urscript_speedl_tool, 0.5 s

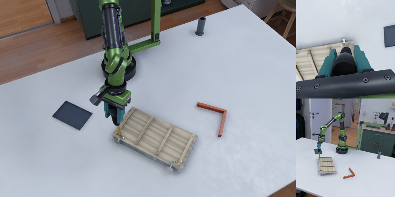R -123 778 488, -12 97 -21, -88 0 47, 39. Camera 967, 0 81 59, 100 0 0

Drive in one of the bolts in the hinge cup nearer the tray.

speedl(in_tool([0.000, 0.000, 0.000, 0.00, 0.00, 0.00]), a=5)
rq_move(255)
